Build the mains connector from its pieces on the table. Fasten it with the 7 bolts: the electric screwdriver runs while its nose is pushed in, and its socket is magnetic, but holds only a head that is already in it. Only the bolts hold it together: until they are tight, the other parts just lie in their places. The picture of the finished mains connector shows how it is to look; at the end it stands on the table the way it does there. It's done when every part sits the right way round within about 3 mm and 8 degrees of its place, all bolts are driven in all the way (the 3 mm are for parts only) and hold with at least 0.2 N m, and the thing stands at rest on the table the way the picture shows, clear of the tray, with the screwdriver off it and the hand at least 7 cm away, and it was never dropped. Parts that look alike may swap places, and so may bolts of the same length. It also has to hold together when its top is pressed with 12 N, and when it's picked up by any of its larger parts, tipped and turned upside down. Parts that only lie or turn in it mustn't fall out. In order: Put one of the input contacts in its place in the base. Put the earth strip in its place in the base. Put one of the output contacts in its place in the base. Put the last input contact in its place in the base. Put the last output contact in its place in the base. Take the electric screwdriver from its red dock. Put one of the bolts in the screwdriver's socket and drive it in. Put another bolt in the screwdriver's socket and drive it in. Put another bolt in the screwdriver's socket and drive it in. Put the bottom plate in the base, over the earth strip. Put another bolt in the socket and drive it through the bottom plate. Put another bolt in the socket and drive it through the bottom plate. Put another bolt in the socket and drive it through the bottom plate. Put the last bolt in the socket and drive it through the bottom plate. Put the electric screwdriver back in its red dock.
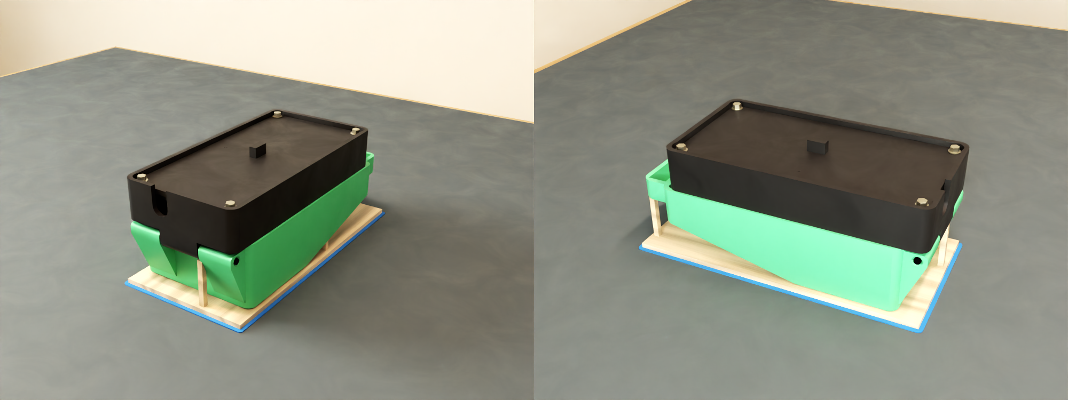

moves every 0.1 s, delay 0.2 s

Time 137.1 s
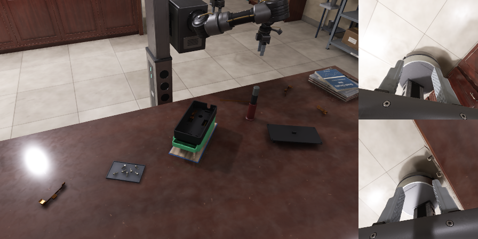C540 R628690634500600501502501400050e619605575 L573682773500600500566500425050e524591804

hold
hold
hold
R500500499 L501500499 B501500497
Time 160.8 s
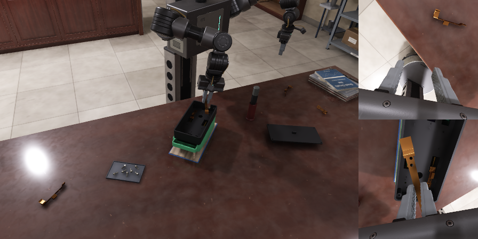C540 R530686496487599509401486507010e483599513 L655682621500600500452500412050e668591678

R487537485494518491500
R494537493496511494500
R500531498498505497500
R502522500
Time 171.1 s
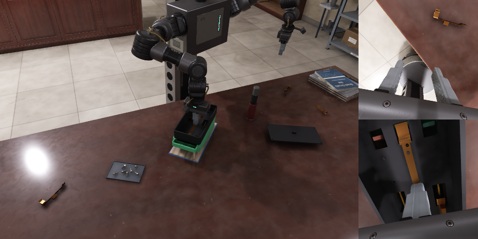C540 R522711492501600502408500539000e468619508 L655682621500600500452500412050e668591677

R498504499
R500504499
R501504498
R500504499
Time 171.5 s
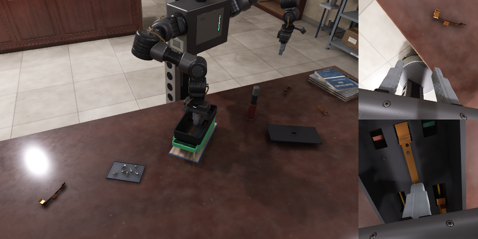C540 R522711492501600502408500540000e468619508 L655682621500600500452500412050e668591677

R499504500
R500504499
R501504499
R500504500
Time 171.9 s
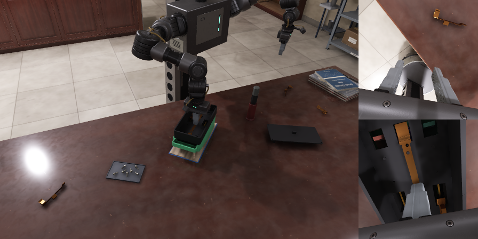C540 R522711492501600502408500540000e468619508 L655682621500600500452500412050e668591677

R499504501
R501504501
R502504500
R500504501
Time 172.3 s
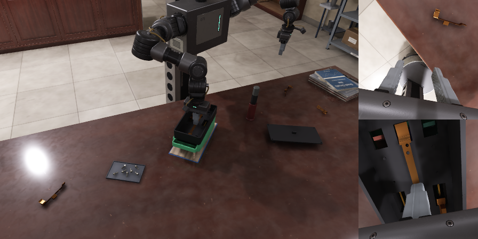C540 R522711492501600501408500540000e468619508 L655682621500600500452500412050e668591677

R498504502
R500504501
R502504500
R501504500
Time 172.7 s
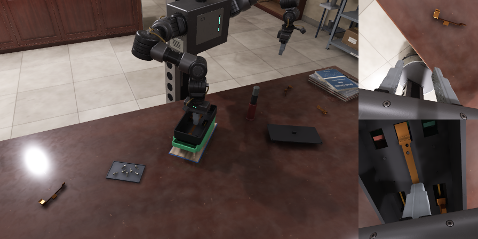C540 R522711492501600501408500540000e468619508 L655682621500600500452500412050e668591677

R499504500
hold
hold
hold
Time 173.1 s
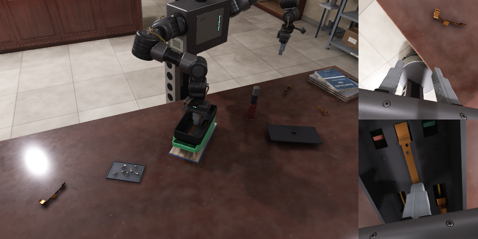C540 R522711492501600501408500540000e468619508 L655682621500600500452500412050e668591677

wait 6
R500504500
R501504499
hold
R499504501
hold
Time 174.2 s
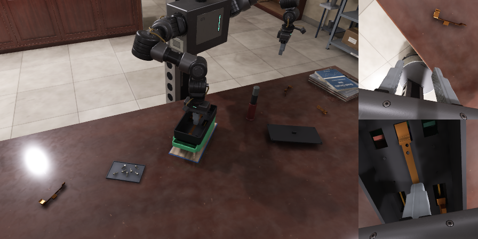C540 R522711492501600502408500540000e468619508 L655682621500600500452500412050e668591677

R501504501
R502504501
R500504502
hold
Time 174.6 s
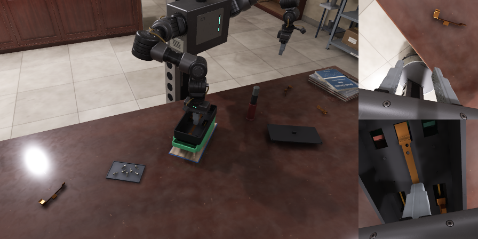C540 R522711492501600501408500540000e468619508 L655682621500600500452500412050e668591677

R501504500
hold
R499504500
R498504500
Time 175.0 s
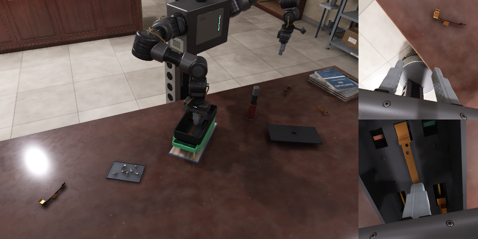C540 R523711493501600501408500540000e468619508 L655682621500600500452500412050e668591677

R500504499
R500504498
R497504499
hold
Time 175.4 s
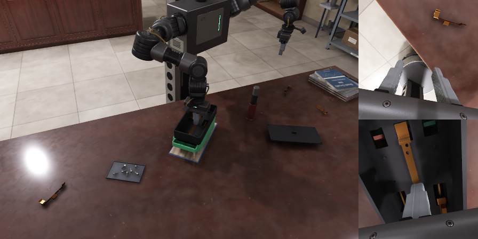C540 R523711493501600502408500540000e468620508 L655682621500600500452500412050e668591677

R500505498
hold
R499505499
R497505500
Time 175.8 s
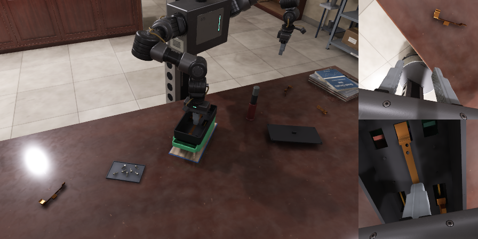C540 R523711492501600502408500540000e468620508 L655682621500600500452500412050e668591677

R498505500
R499505500
hold
hold
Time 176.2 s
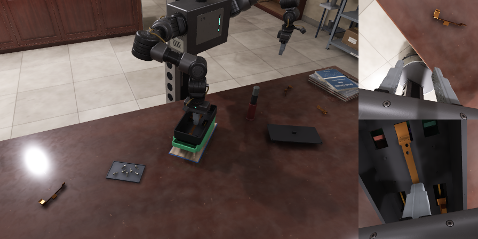C540 R523711492501600501408500539000e468620508 L655682621500600500452500412050e668591677

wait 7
R498505501
R497504501
R498504501
R501504499
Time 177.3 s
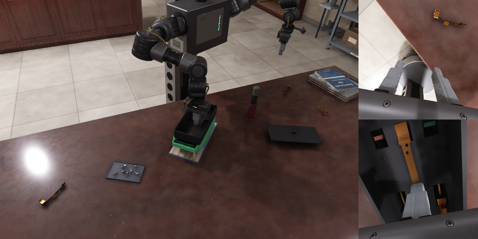C540 R523711492501600501408501539000e467620508 L655682621500600500452500412050e668591677

R500504499
R497504500
R497504499e498498501
R500504498
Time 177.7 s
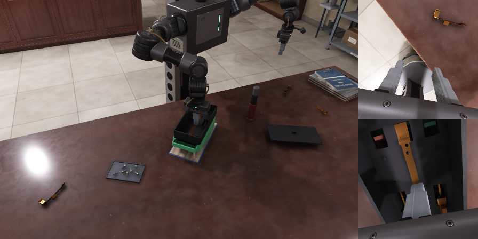C540 R523711492501600501408500539000e468620508 L655682621500600500452500412050e668591677

R499504499
R497504500
R498504500
R501504499
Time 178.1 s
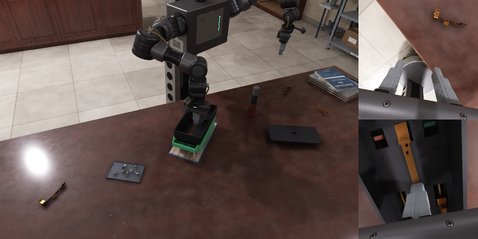C540 R523711492501600502408501539000e468619508 L655682621500600500452500412050e668591678

R500504500
R497504501
R498504501
R501504501
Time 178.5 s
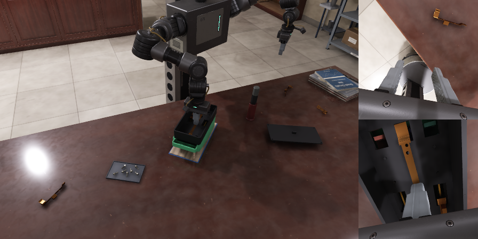C540 R523711492501600501408501539000e468619508 L655682621500600500452500412050e668591677

R501504501
R498504502
R498504502
R501504500
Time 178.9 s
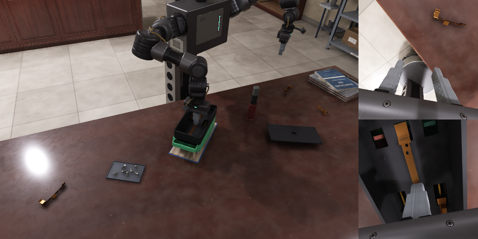C540 R523711492501600501408500540000e468619508 L655682621500600500452500412050e668591677

hold
R500504499
R499505500
hold
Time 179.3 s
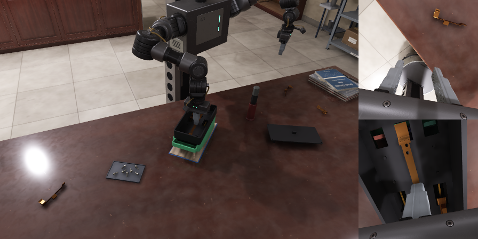C540 R523711492501600501408500540000e468619508 L655682621500600500452500412050e668591677

hold
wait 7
R501504499
hold
R499504501
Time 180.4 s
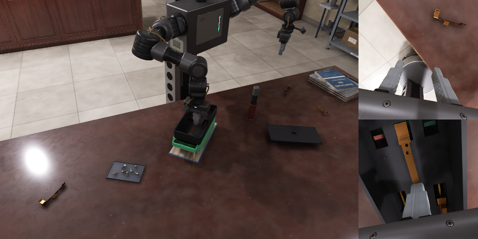C540 R523711492501600502408500540000e468619508 L655682621500600500452500412050e668591678

R498504502
R500504501
R501504501
R499504502
